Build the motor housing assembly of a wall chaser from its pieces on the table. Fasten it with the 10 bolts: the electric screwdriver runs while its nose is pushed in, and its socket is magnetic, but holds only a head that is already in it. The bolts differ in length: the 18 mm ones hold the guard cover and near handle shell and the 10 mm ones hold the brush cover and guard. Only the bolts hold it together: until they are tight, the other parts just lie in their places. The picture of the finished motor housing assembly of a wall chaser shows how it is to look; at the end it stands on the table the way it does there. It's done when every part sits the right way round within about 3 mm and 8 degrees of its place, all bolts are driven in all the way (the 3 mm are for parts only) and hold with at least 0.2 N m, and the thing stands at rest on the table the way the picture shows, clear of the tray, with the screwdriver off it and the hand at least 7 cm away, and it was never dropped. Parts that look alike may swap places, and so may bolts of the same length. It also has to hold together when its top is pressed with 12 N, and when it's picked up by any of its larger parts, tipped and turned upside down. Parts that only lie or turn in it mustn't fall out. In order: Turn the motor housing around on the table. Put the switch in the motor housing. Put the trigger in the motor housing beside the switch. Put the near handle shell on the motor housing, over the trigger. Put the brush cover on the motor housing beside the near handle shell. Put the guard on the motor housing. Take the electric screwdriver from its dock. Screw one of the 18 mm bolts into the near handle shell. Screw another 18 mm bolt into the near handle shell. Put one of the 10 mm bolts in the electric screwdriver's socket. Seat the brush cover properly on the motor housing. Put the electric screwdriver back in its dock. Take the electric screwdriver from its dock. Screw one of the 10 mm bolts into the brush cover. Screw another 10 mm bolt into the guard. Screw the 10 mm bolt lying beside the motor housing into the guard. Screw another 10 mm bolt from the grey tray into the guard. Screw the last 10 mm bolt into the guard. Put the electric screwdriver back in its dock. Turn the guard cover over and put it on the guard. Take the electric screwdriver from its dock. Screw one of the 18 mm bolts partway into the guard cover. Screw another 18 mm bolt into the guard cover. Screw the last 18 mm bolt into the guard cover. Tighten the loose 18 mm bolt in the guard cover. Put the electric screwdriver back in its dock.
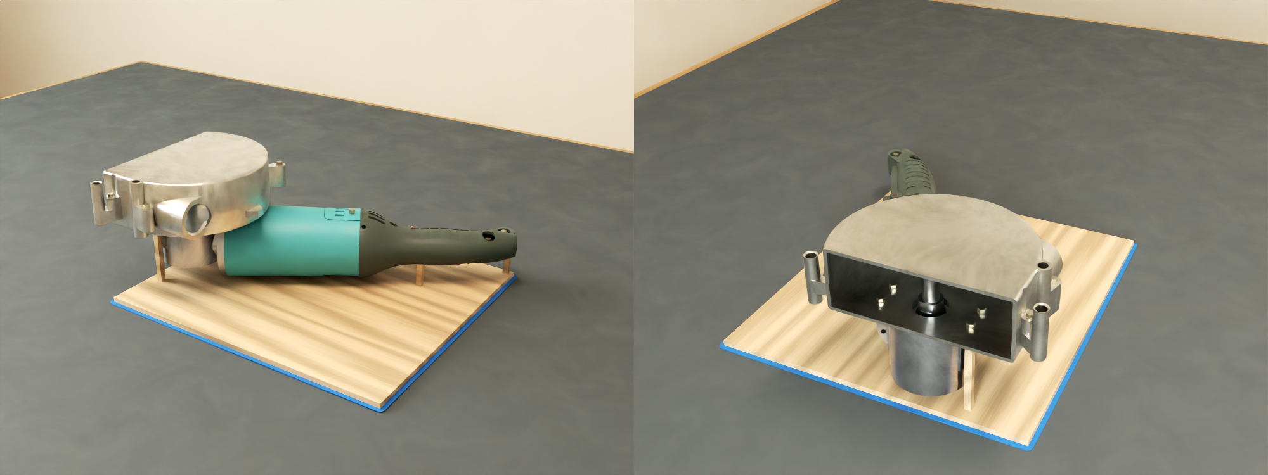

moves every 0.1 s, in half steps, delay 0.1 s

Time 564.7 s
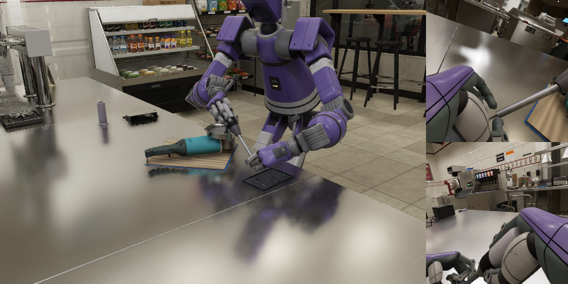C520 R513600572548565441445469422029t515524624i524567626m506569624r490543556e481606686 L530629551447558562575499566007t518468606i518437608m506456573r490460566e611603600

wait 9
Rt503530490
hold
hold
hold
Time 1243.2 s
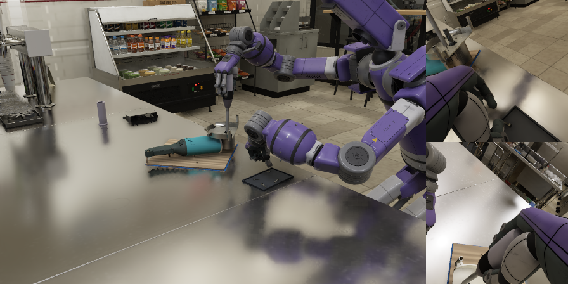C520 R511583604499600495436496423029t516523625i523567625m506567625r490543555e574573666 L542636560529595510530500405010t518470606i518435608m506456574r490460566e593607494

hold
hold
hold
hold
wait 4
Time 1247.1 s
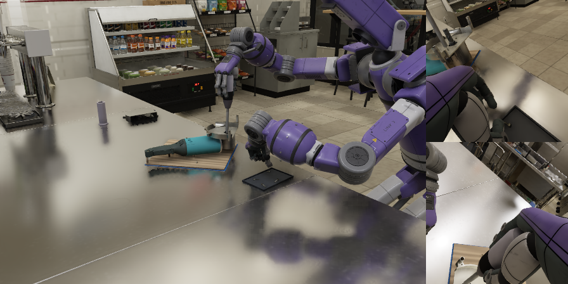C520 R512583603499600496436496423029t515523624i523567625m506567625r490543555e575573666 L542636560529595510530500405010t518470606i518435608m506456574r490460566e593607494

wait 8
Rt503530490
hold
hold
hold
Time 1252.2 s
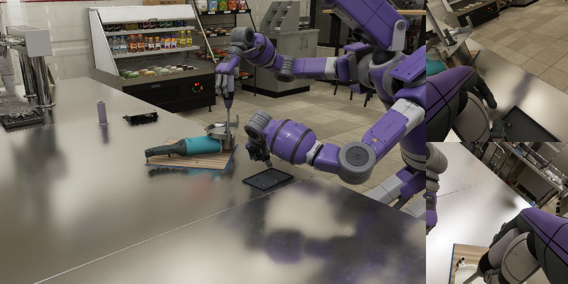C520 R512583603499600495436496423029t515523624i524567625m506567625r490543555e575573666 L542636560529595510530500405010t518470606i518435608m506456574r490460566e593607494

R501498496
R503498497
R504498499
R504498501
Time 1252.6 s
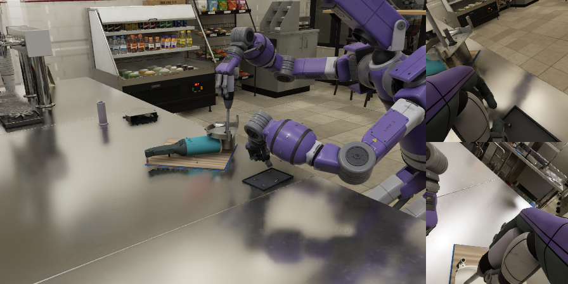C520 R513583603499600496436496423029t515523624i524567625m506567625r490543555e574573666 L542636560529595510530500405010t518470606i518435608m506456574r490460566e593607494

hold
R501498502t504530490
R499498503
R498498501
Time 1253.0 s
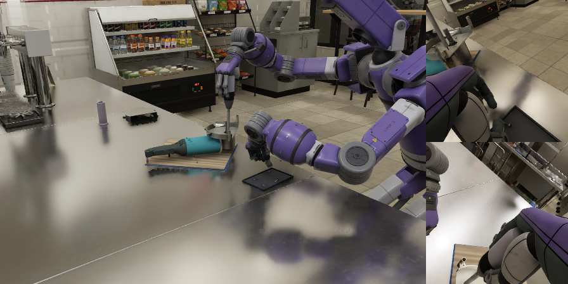C520 R513583603499600496436496423029t515523624i524567625m506567625r490543555e575574666 L542636560529595510530500405010t518470606i518435608m506456574r490460566e593607494

Rt503530490
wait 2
Rm500487496
hold
Re484554461
hold
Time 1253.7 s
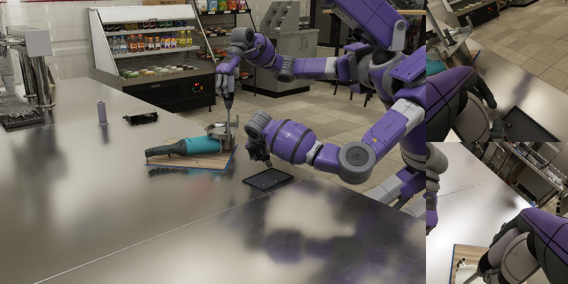C520 R513583603499600496436496423029t515523624i524567625m506567625r490543555e575574666 L542636560529595510530500405010t518470606i518435608m506456574r490460566e593607494

Rm500487495
hold
Rt502530490
R500500500
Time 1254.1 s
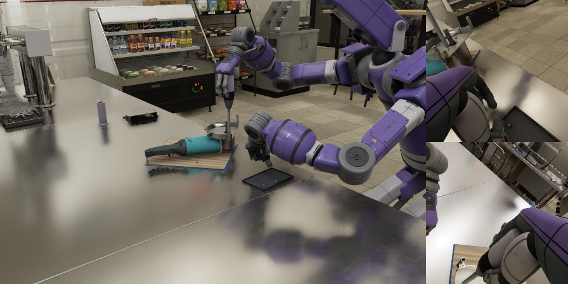C520 R513583603499600495436496423029t515523624i524567625m506567625r490543555e573580662 L542636560529595510530500405010t518470606i518435608m506456574r490460566e593608494

hold
hold
hold
hold
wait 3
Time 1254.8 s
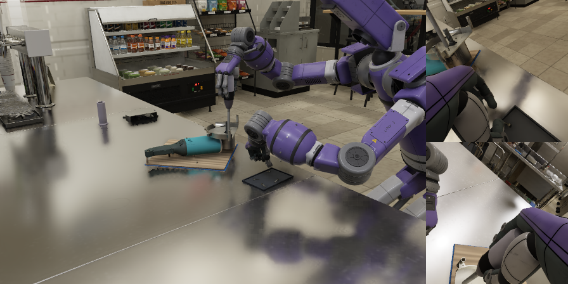C520 R513583603499600495436496423029t515523624i524567625m506567625r490543555e573580661 L542636560529595510530500405010t518470606i518435608m506456574r490460566e593608494

hold
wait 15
Rm500487494
hold
hold
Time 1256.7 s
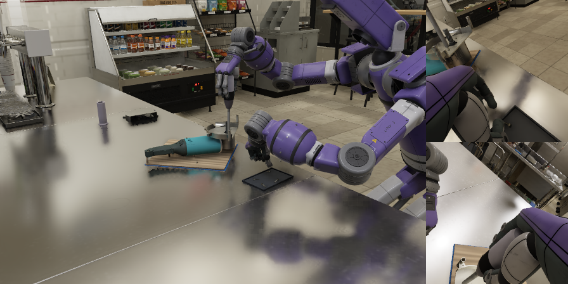C520 R513583603499600495436496423029t515523624i524567625m506567625r490543555e573580661 L542636560529595510530500405010t518470606i518435608m506456574r490460566e593608494

Rm500487495
hold
hold
hold
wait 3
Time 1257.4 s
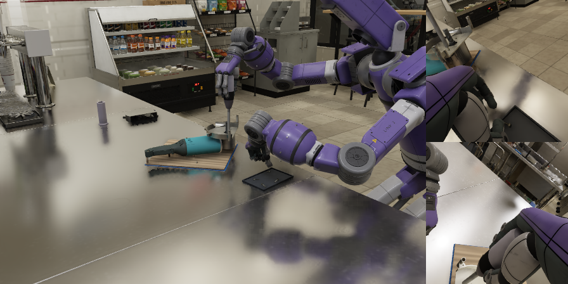C520 R513583603499600495436496423029t515523624i524567625m506567625r490543555e573580661 L542636560529595510530500405010t518470606i518435608m506456574r490460566e593608494

hold
hold
hold
Rt502530490
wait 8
R500496500
R500494500
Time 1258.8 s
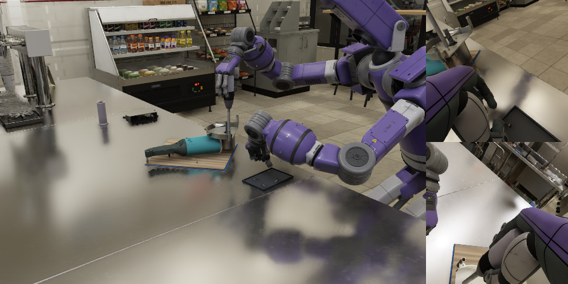C520 R513583603500600496436496423029t515523624i524567625m506567625r490543555e572580661 L542636560529595510530500405010t518470606i518435608m506456574r490460566e593608494

hold
R498496501
hold
R498496501
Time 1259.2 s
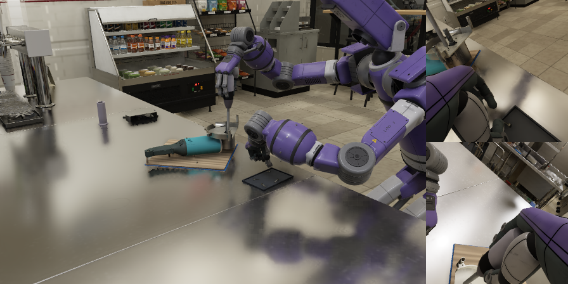C520 R512583603500600496436496423029t515523624i524567625m506568625r490543555e572580661 L542636560529595510530500405010t518470606i518435608m506456574r490460566e593608494

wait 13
R502498499
hold
hold
hold
R500500500
Rt503530490
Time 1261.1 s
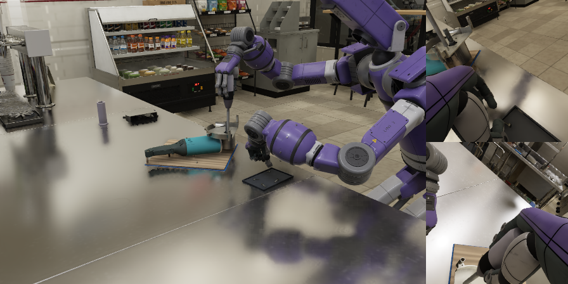C520 R512583603499600496436496423029t515523624i524567625m506568625r490543555e572580661 L542636560529595510530500405010t518470606i518435608m506456574r490460566e593608494

R500500500
R500500500
R499500498
R499500498
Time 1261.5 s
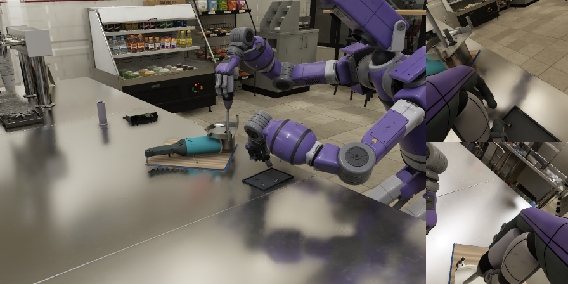C520 R512584603499600496436496423029t515523624i524567625m506568625r490543555e572580661 L542636560529595510530500405010t518470606i518435608m506456574r490460566e593608494

R499502498
R500502500
R502502499
hold
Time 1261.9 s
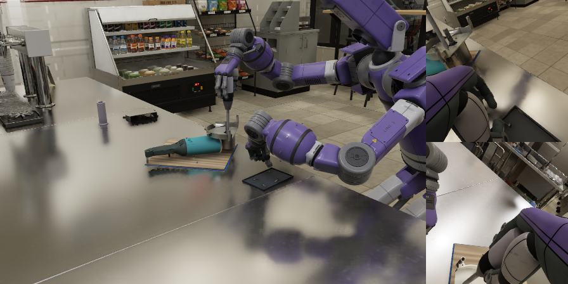C520 R512584603499600496436496423029t515523624i524567625m506568625r490543555e572581661 L542636560529595510530500405010t518470606i518435608m506456574r490460566e593608494

R501500502
hold
R500498500
hold
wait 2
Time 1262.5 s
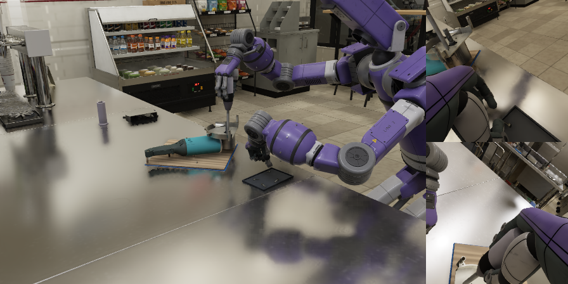C520 R512585603499600496436496423029t515523624i524567625m506568625r490543555e573581661 L542636560529595510530500405010t518470606i518435608m506456574r490460566e593608494

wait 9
Rt504530490
hold
hold
Rt503530490
hold
hold
hold
hold
hold
hold
hold
Rt502530490
hold
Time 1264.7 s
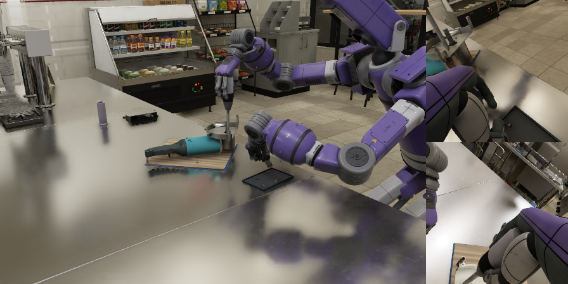C520 R512585603499600496436496423029t515523624i524567625m506567625r490543555e573581661 L542636560529595510530500405010t518470606i518435608m506456574r490460566e593608494

hold
hold
hold
hold
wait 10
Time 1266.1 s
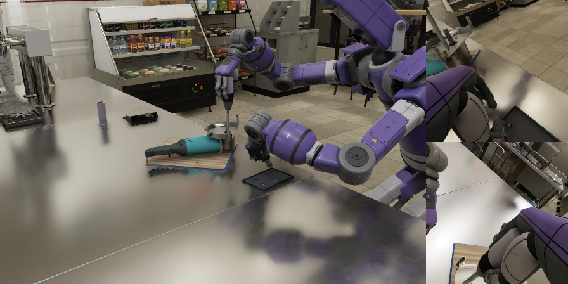C520 R512585603499600496436496423029t515523624i524567625m506568625r490543555e573581661 L542636560529595510530500405010t518470606i518435608m506456574r490460566e593608494

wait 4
Rt503530490
hold
hold
hold
R500502500
R500506500
R500510500
R500512500
hold
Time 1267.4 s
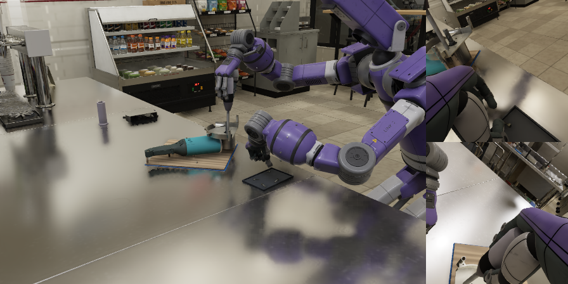C520 R512585603499600495436496423029t515523624i524567625m506568625r490543555e573582662 L542636560529595510530501405010t518470606i518435608m506456574r490460566e593608494

hold
R500510500
hold
R498510501
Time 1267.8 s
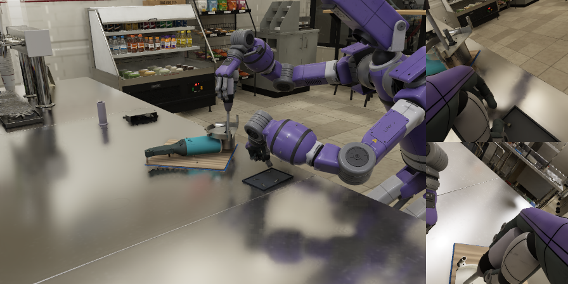C520 R512586603499600495436496423029t515523624i524567625m506568625r490543555e573582662 L542636560529595510530501405010t518470606i518435608m506456574r490460566e593608494

R498510501
R500512500
hold
hold
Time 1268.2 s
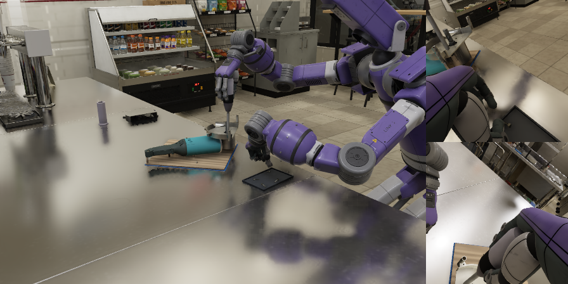C520 R512586603499600495436496423029t515523624i524567625m506568625r490543555e573582662 L542636560529595510530501405010t518470606i518435608m506456574r490460566e593608494

hold
R499512503
hold
hold
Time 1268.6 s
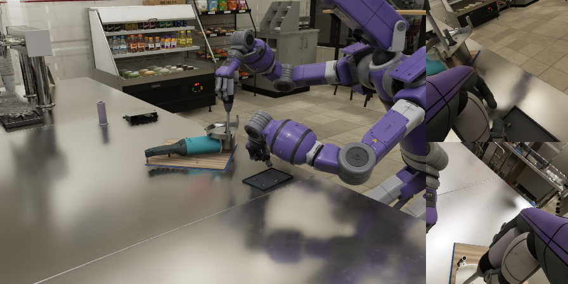C520 R512586603499600495436496423029t515523624i524567625m506568625r490543555e573582662 L542636560529595510530501405010t518470606i518435608m506456574r490460566e593608494

R500512500
hold
R498512501
hold
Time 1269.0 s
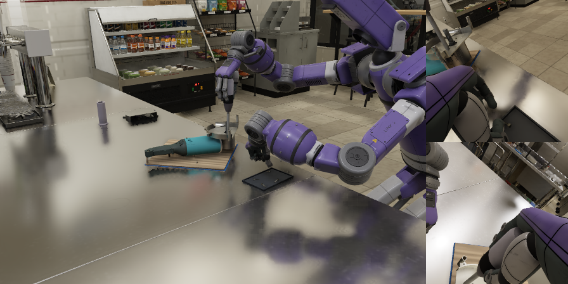C520 R512586603499600495436496423029t515523624i524567625m506568625r490543555e573582662 L542636560529595510530501405010t518470606i518435608m506456574r490460566e593608494

hold
R500514500
hold
hold
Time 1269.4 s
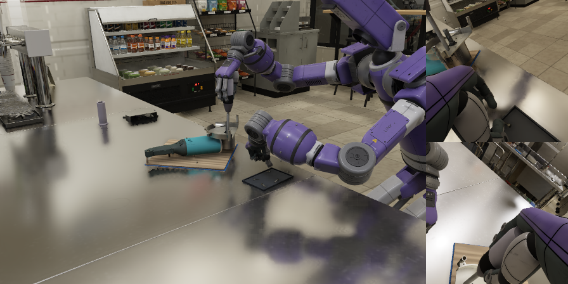C520 R512587603499600495436495423029t515523624i524567625m506568625r490543555e573582662 L542636560529595510530501405010t518470606i518435608m506456574r490460566e593608494

R499512503
hold
hold
R500512500
